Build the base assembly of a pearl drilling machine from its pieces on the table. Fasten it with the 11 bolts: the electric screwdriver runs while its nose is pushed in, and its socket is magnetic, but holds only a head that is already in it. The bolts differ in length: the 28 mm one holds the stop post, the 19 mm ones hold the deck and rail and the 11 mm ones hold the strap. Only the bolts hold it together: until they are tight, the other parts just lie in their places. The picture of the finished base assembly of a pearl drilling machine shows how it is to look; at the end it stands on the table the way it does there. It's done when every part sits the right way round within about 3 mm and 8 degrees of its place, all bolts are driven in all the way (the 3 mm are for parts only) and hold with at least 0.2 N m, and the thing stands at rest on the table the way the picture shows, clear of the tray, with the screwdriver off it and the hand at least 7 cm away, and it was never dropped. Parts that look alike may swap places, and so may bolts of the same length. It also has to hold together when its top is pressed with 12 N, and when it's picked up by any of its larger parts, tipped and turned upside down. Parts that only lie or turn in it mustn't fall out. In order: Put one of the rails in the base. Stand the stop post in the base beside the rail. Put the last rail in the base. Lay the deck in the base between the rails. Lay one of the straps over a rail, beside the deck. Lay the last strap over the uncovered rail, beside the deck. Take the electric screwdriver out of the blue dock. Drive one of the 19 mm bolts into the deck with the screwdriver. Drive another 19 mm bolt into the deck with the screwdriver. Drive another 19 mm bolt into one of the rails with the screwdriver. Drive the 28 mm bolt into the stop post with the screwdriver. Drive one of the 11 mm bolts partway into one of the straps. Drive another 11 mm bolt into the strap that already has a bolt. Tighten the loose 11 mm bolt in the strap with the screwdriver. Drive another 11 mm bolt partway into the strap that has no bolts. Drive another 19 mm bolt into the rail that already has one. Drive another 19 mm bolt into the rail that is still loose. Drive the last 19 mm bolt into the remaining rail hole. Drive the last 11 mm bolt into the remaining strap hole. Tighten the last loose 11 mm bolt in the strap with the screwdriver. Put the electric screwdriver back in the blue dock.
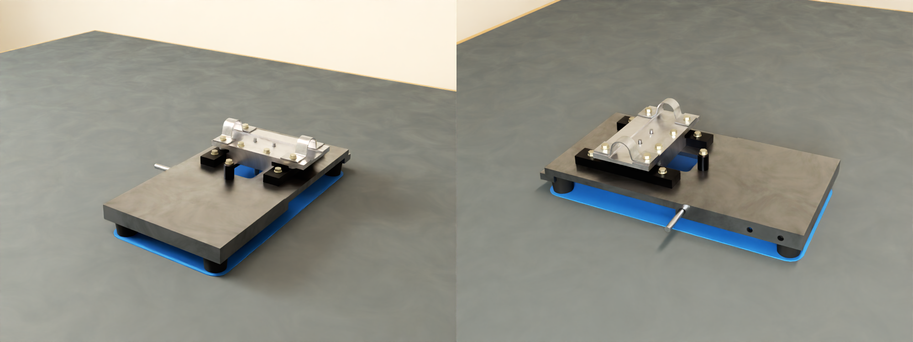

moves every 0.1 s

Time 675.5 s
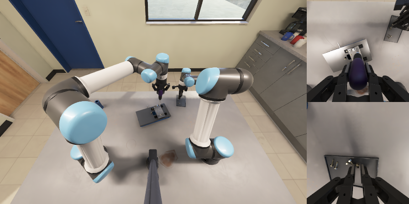C553 R566708422495597476519524595013 L512651388502600500600498501034

L500501500
L500501500
L500501500
L500501500
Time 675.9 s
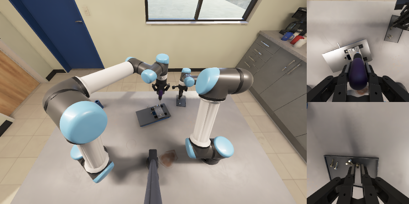C553 R566708422495597476519524595013 L512652388501600500600499501034

L500501500
L501501500
L501501500
L500501500
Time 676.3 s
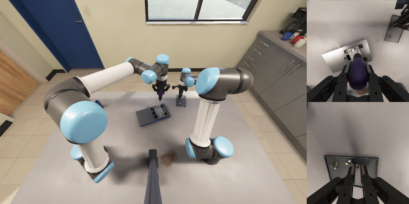C553 R566708422495597476519524595013 L512653388501600500600499501034

hold
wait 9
R500501500
R500500500 L500500500
L501501500
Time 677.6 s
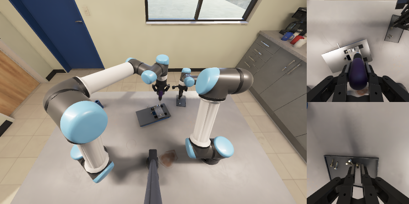C553 R566708422495597476519524595013 L512654388501600500600499501034

R500500500
hold
R500500500500500500497 L499499501
hold
